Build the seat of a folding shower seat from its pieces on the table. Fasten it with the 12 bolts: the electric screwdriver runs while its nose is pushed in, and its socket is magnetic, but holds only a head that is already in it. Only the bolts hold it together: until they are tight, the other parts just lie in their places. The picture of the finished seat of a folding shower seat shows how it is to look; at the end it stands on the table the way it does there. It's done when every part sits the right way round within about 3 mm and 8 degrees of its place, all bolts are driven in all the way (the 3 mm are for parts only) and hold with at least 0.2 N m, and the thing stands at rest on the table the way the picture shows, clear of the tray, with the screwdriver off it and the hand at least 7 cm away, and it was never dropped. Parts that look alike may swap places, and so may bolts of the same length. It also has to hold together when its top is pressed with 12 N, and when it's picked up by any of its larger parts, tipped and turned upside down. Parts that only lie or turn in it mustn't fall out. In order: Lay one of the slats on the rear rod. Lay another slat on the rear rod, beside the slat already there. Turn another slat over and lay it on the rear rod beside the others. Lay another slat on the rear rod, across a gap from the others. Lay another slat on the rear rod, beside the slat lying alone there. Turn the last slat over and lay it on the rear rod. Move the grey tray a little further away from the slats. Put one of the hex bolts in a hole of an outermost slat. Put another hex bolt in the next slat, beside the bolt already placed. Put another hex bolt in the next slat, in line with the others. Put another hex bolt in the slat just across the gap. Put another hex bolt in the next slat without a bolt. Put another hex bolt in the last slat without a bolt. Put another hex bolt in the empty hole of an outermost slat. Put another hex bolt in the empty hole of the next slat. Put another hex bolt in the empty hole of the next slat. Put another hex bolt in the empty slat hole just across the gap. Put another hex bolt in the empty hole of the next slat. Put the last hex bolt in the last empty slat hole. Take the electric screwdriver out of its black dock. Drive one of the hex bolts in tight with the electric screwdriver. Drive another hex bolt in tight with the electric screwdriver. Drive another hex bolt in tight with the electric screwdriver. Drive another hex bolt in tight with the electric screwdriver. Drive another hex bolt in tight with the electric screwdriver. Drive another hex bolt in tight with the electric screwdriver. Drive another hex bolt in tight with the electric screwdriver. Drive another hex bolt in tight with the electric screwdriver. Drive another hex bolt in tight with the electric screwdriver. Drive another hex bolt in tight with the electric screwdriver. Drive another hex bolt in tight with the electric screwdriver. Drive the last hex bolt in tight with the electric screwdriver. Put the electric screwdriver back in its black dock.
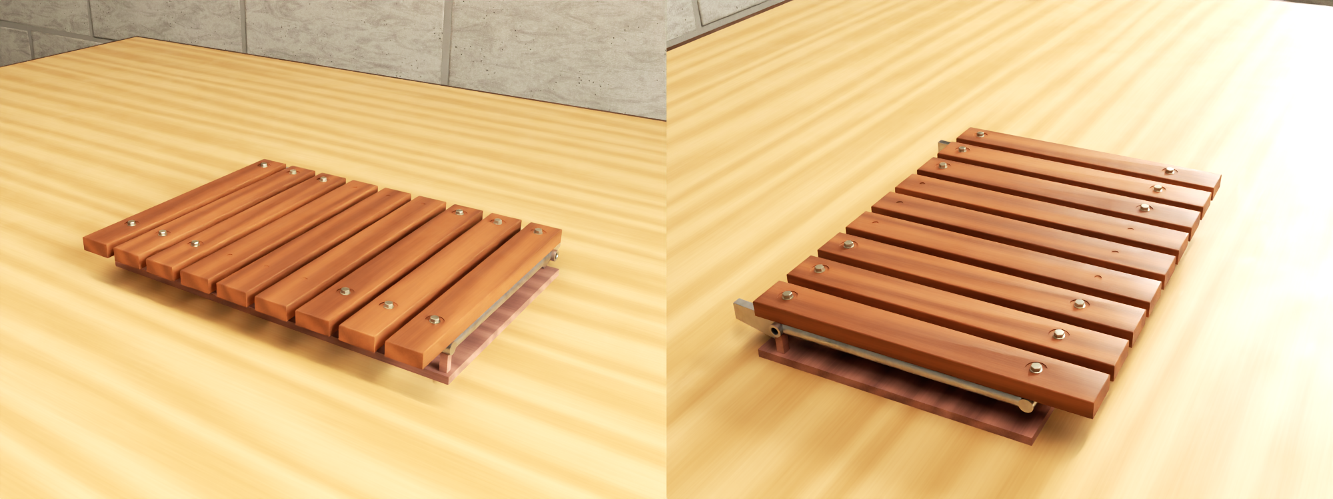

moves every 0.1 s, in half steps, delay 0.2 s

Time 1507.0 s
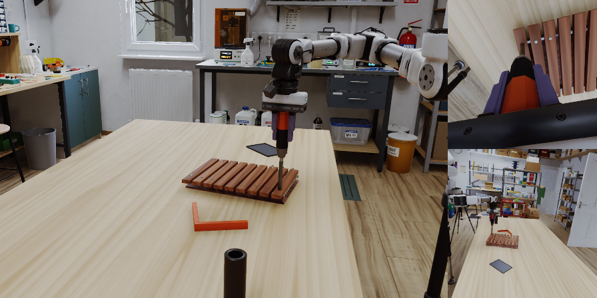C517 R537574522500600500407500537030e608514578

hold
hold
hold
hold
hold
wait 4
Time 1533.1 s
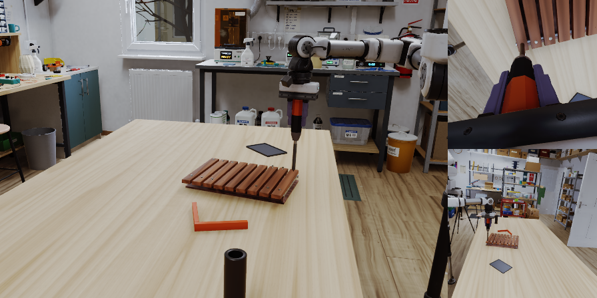C517 R553573561500600500407500538030e642518579

R500506500
hold
R500506500
hold
R500508500
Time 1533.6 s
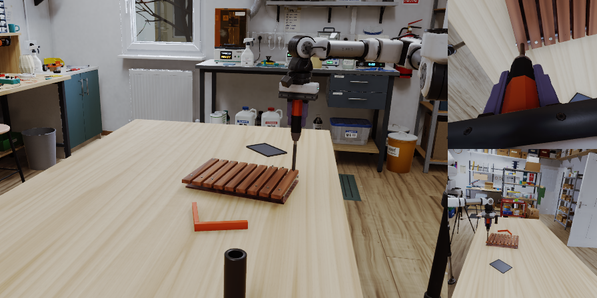C517 R553573561500600500407500537030e642519579

hold
hold
R498508499
hold
hold
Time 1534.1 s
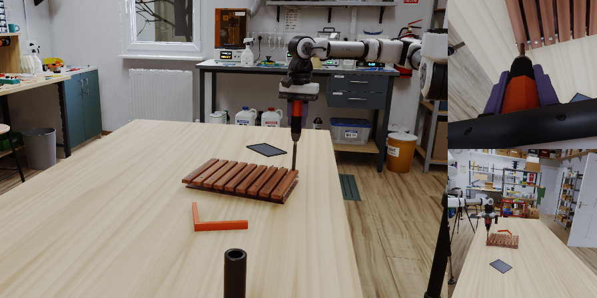C517 R553574561500600500407500538030e642519579

hold
R500508500
hold
hold
hold
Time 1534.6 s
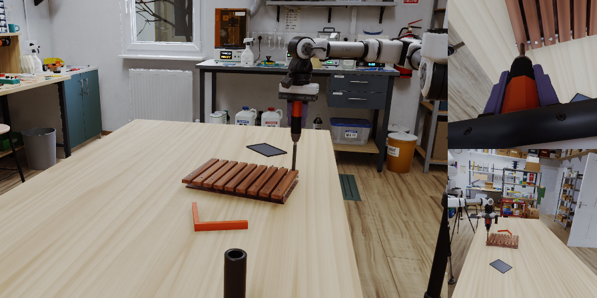C517 R553574561500600500407500537030e642519579

R500506500
hold
hold
R500506500
hold
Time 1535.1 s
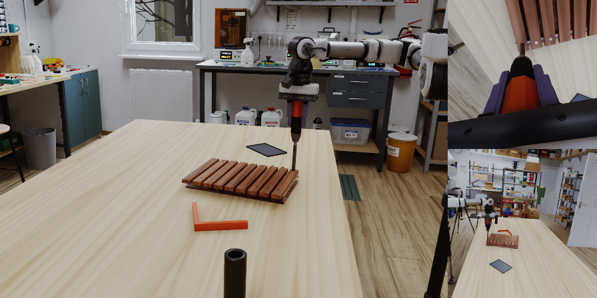C517 R553574561500600500407500537030e642519579

hold
hold
hold
hold
hold
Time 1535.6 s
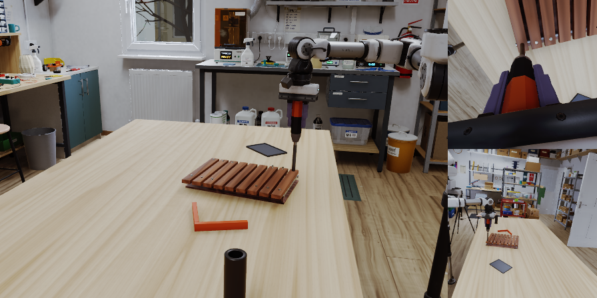C517 R553574561500600500407500537030e642519579

hold
hold
hold
hold
hold
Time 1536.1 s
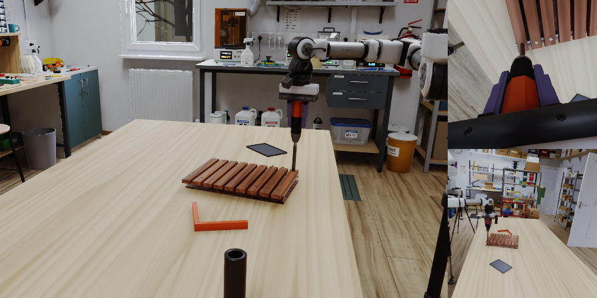C517 R553574561500600500407500537031e642519579

hold
hold
hold
hold
hold
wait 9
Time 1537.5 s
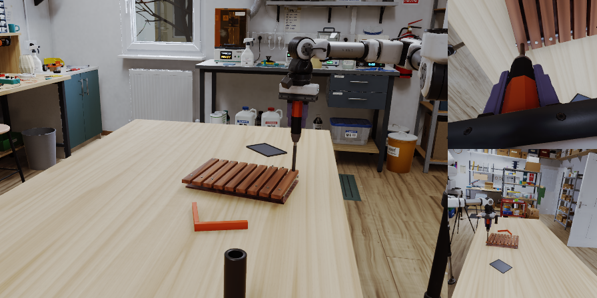C517 R553574561500600500407500537031e642519579

hold
hold
hold
hold
hold
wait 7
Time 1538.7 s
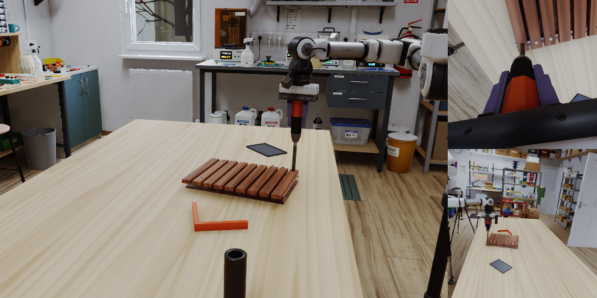C517 R553574561500600500407500537031e642519579

hold
hold
hold
hold
hold
hold
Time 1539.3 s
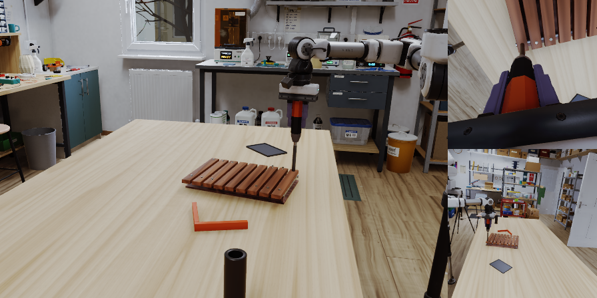C517 R553574561500600500407500537031e642519579

hold
hold
hold
hold
hold
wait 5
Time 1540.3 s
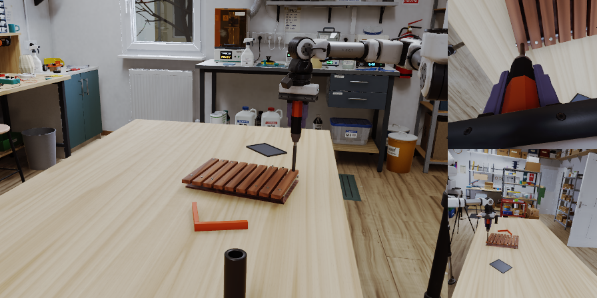C517 R553574561500600500407500537030e642519579

hold
hold
hold
hold
hold
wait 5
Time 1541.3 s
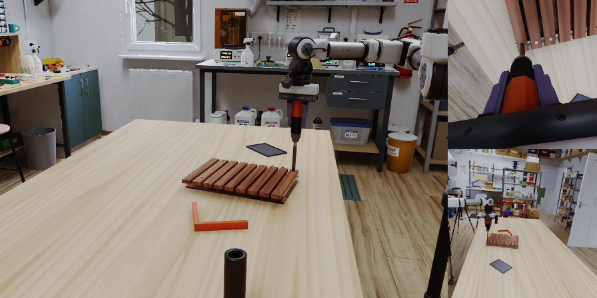C517 R553574561500600500407500537030e642519579

hold
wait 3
R500504500
R500502500
R500496500
R498492499
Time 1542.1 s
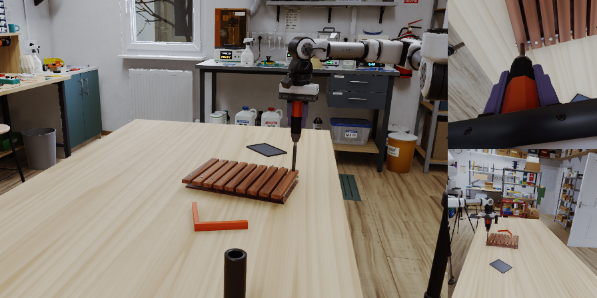C517 R553574561500600500407500537030e642519579

R496484502
R493472502
R481468509
R471474516
R469482519
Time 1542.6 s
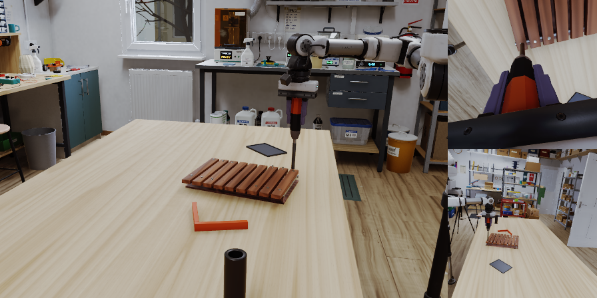C517 R552570562500600500407500538030e640517579

R474488518
R485492511
R494496505
hold
hold
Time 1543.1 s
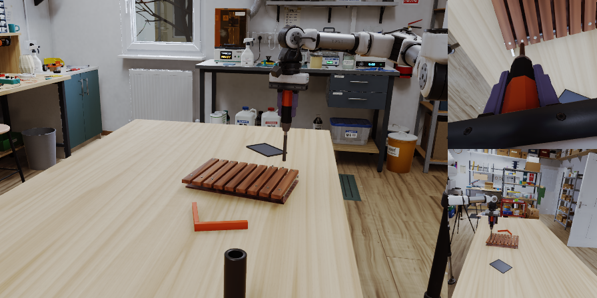C517 R546567566500600500407500537030e635515580

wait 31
R500500497
R499502494
R499504494
R499506494
R500508497
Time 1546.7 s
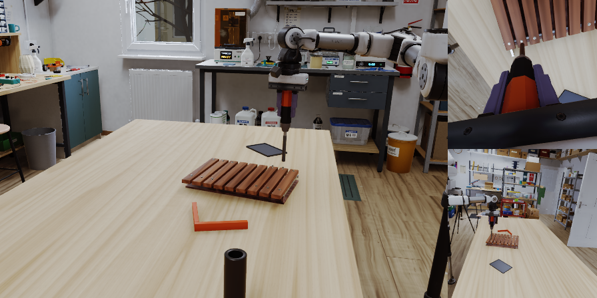C517 R545568565500600500407500537030e635515580

R501508498
R501508498
R500508497
R498508499
R500508500
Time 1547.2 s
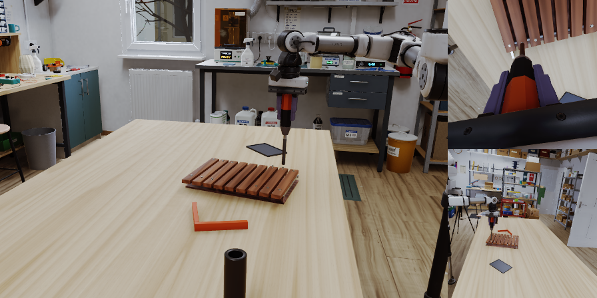C517 R545570565500600500407500538030e635517580

R500504500
R500500500
hold
hold
hold
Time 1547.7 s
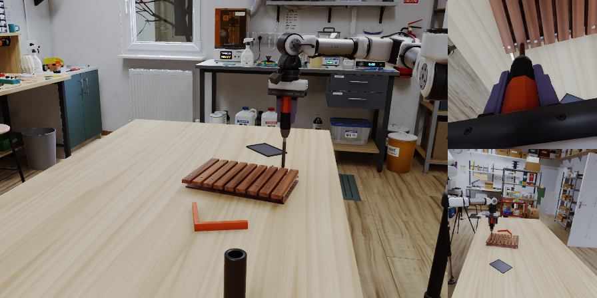C517 R545572565500600500407500537030e635517580

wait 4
R502500501
hold
R500500500
hold
R498500499
hold
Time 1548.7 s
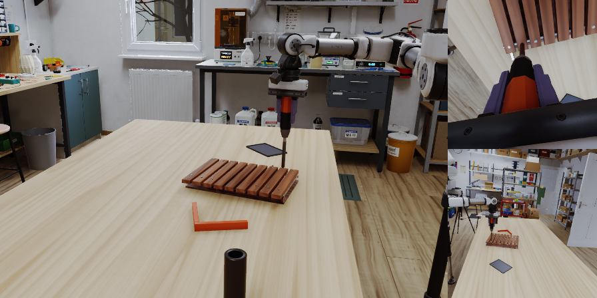C517 R545572565500600500407500537030e635517580

hold
hold
hold
hold
hold
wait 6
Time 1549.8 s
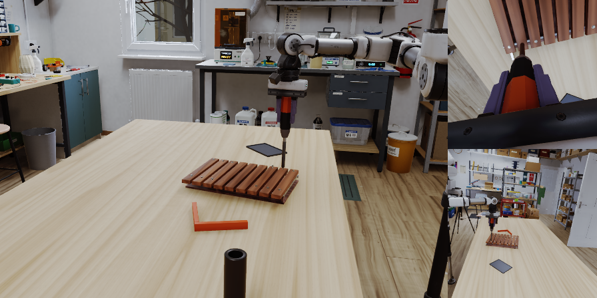C517 R545572565500600500407500537030e634517580

hold
hold
hold
hold
hold
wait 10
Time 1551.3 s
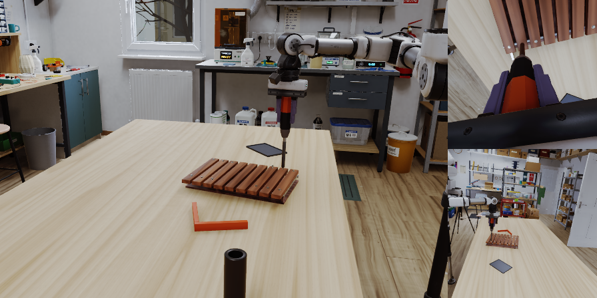C517 R545572565500600500407500537030e634517580

hold
hold
hold
hold
hold
hold
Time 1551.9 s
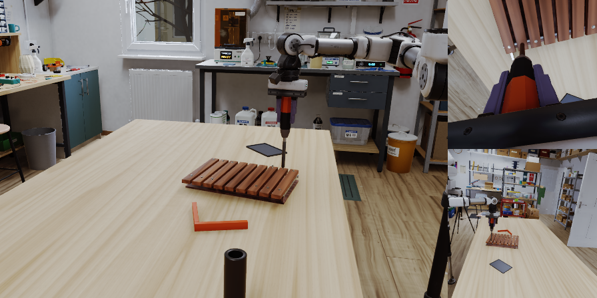C517 R545572565500600500407500537030e634517580

hold
hold
hold
R499500502
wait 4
R501500498
R502500497
hold
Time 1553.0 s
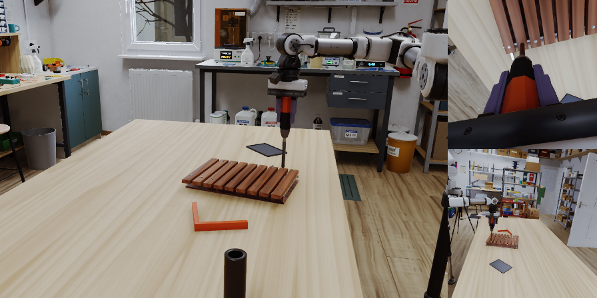C517 R545572565500600500407500537030e634517580

R502500501
R499500504
hold
R499500502
hold
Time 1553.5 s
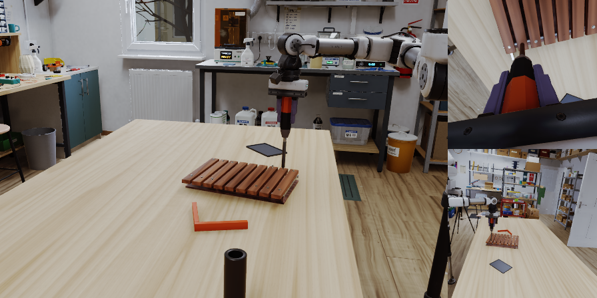C517 R545572565500600500407500537030e635518580

hold
R498500499
hold
R500500500
hold
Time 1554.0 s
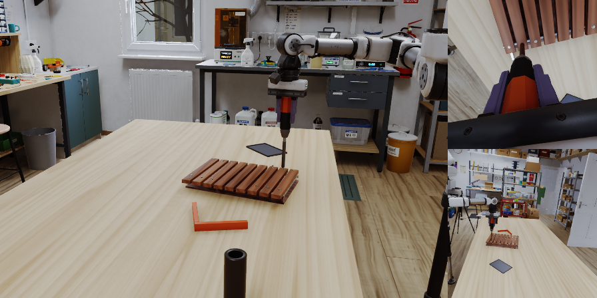C517 R545572565500600500407500538030e634517580

hold
hold
hold
hold
R500500500
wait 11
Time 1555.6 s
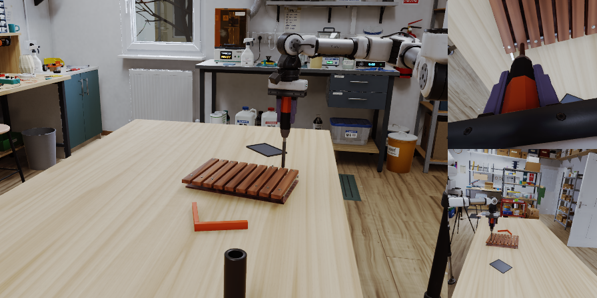C517 R545572565500600500407500537030e634517580

hold
hold
hold
hold
hold
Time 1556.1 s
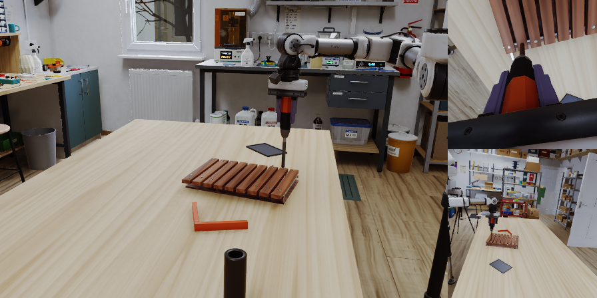C517 R545572565500600500407500537030e634517580

hold
hold
hold
hold
hold
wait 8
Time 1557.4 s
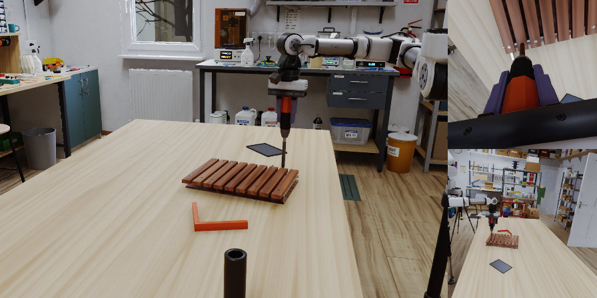C517 R545572565500600500407500537030e634517580

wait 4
R499500502
hold
hold
R498500499
R500500497
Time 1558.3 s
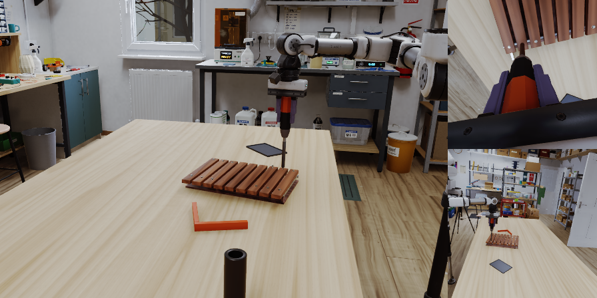C517 R545572565500600500407500537030e634517580

hold
R501498498
R502498501
R502498504
R500500503
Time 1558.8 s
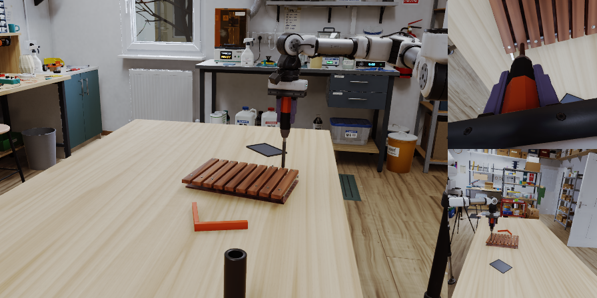C517 R545572564500600500407500537030e634517580

hold
hold
R500500500
hold
hold
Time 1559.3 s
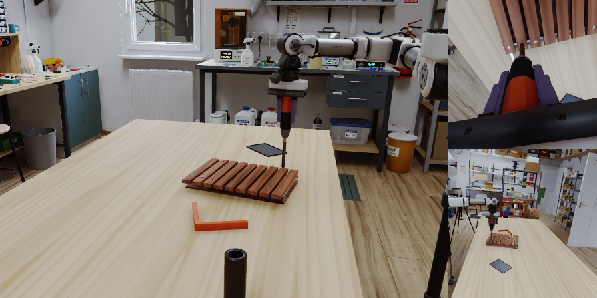C517 R545572565500600500407500537030e635517580

hold
hold
hold
hold
hold
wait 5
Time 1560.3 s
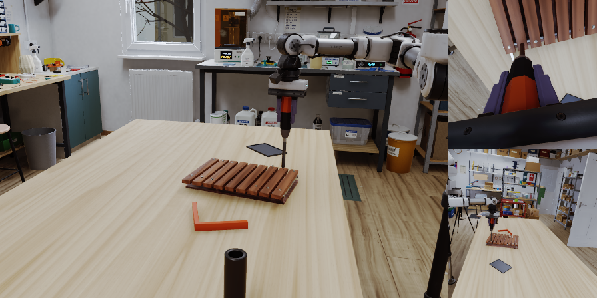C517 R545572565500600500407500537030e635517580

hold
hold
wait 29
R502500501
hold
R500500503
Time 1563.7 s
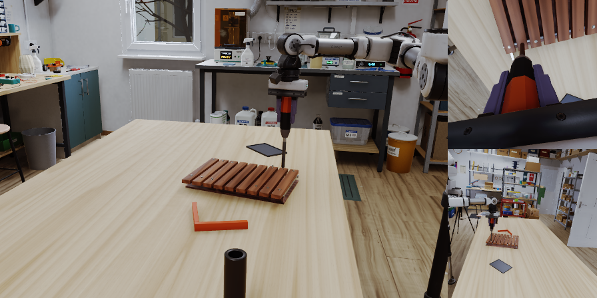C517 R545572565500600500407500537030e635517580

R499500502
R498500499
R500500497
R502500497
R504500498
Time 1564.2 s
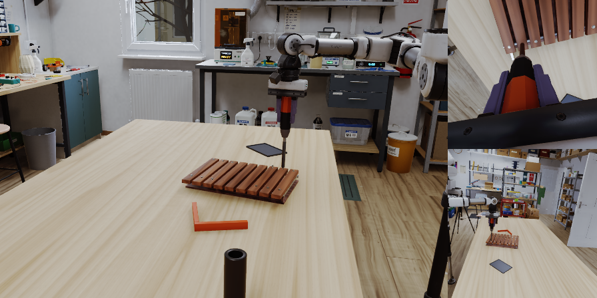C517 R545572565500600500407500538030e634517580

R503500502
hold
R499500504
R498500503
R497500500
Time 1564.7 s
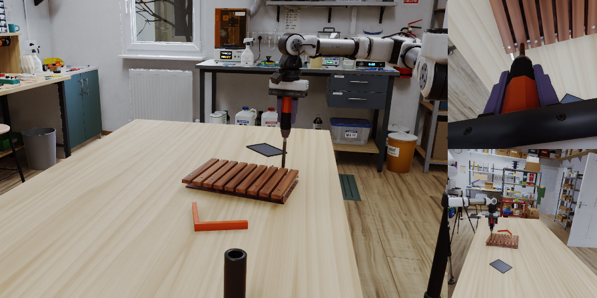C517 R546572565499600500407500537030e635518580

R498500499
R500500497
hold
R501498498
hold
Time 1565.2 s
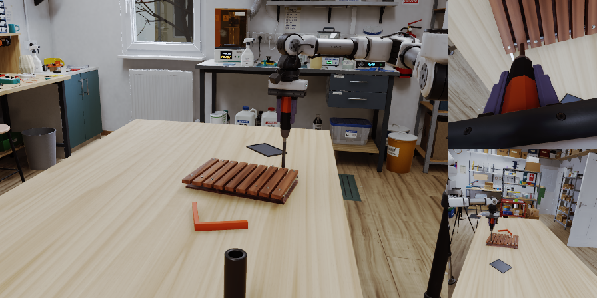C517 R545572565500600500407500538030e634517580

hold
R499496502
hold
hold
hold
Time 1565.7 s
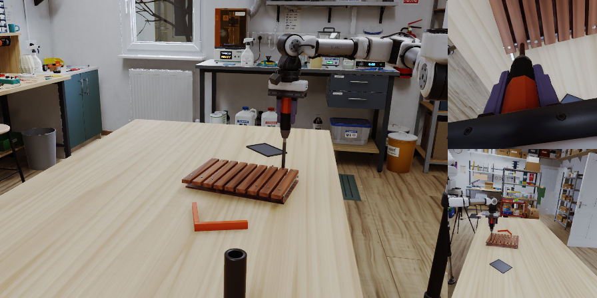C517 R545572565500600500407500537030e634518580

hold
hold
hold
hold
hold
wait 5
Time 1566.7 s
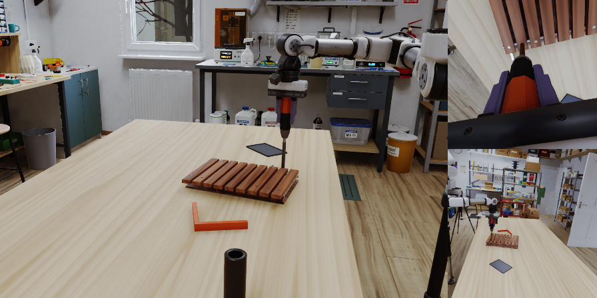C517 R545572565500600500407500537030e634517580

hold
hold
hold
hold
hold
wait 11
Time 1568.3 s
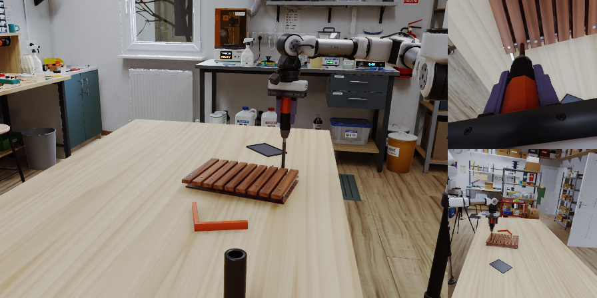C517 R545572565500600500407500537030e634517580

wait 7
R500498500
hold
R500500500
R500502500
R500504500
hold
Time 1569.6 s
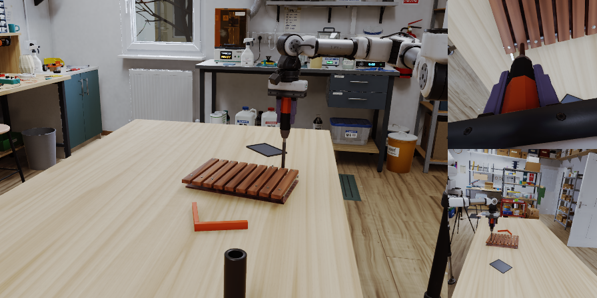C517 R545572565500600500407500537030e634518580

R500506500
hold
hold
R498504499
hold
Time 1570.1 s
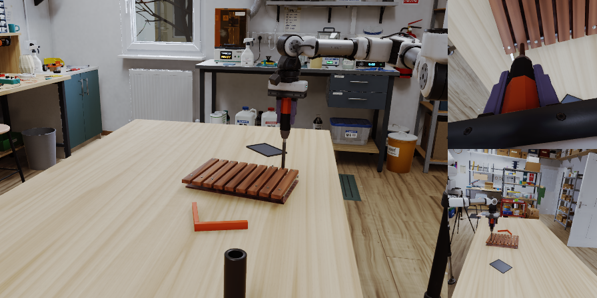C517 R545572565500600500407500538030e634518580

R500506500
hold
R500506500
R500506500
hold
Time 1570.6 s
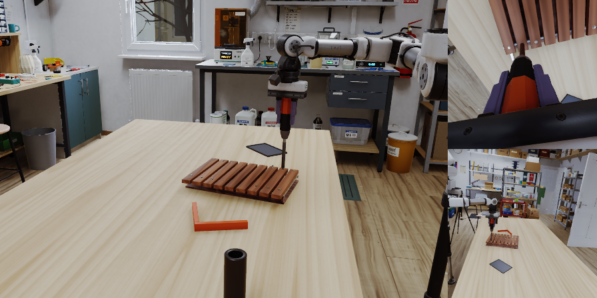C517 R545573565500600500407500538030e634518580

hold
hold
R500506500
hold
R500506500
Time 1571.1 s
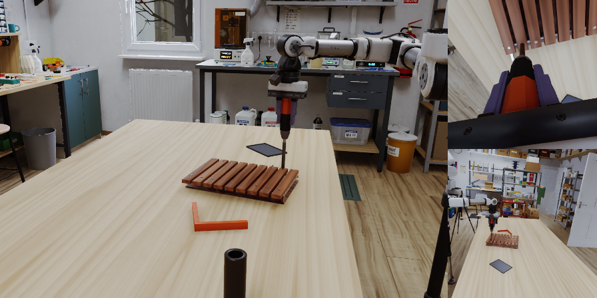C517 R545573565500600500407500537030e634518580

hold
R500506500
hold
R500506500
R499508502
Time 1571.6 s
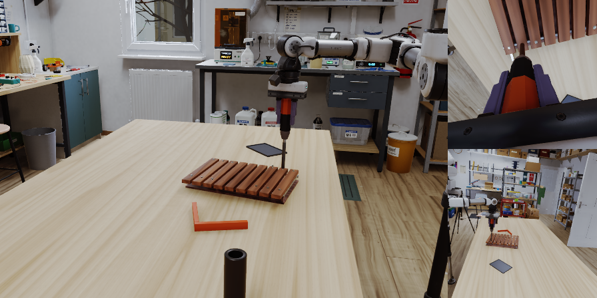C517 R545573565500600500407500537030e634518580

hold
hold
hold
R500506500
hold
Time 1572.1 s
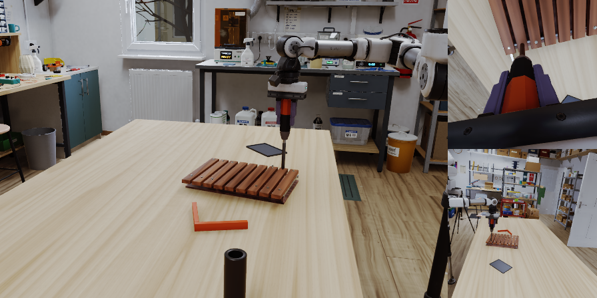C517 R545573565500600500407500537030e634518580

R500508500
hold
hold
R502506501
hold
